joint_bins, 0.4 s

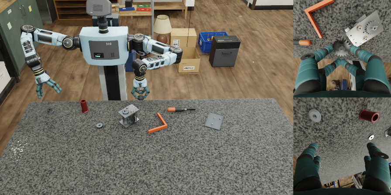R joints 29 108 -32 127 -69 60 114, 392 -331 204, 23 28 -93, -3 96 28, 112, tips 19 -66 131, 19 66 131, -19 66 131, -19 -66 131. L joints 78 64 -73 119 91 -100 148, 404 240 190, -5 1 -100, 5 -100 -1, 36, tips 19 25 130, 19 -27 130, -19 -8 128, -19 1 127. Torso joints 659. Base. Camera 1596 265 1146, -77 1 -63, 2 100 0

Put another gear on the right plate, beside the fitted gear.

128 127 129 129 127 129 130 255 128 128 128 128 128 128 128 128 128 128 128 128 128 129 128 128 128 129 127 50 128 129 128 128 128 128 128 128 128 128 128 128 128 128 71 128
